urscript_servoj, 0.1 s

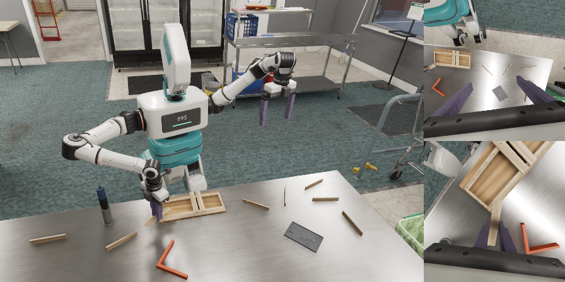R joints 108 54 -116 117 -86 75 -48, 402 -241 82, 0 -1 -100, 95 31 0, 23. L joints -33 147 56 63 130 -113 24, 458 298 458, 0 0 -100, 0 100 0, 128. Torso joints 302. Base. Camera 1246 -464 1035, -72 42 -55, 48 87 3
servoj([1.8807, 0.9433, -2.0326, 2.0452, -1.5065, 1.3109, -0.8347]) # right
rq_move(210) # right
servoj([-0.5725, 2.5686, 0.9849, 1.0988, 2.2721, -1.9738, 0.4209]) # left
rq_move(0) # left
set_torso([0.302])
set_base([0.000, 0.000, 0.0000])

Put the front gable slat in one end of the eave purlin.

servoj([1.8588, 0.8020, -2.0061, 2.0434, -1.4950, 1.2838, -0.8470]) # right
rq_move(255) # right
servoj([-0.5723, 2.5610, 0.9836, 1.1143, 2.2715, -1.9651, 0.4267]) # left
set_torso([0.306])
set_base([0.000, 0.000, 0.0002])
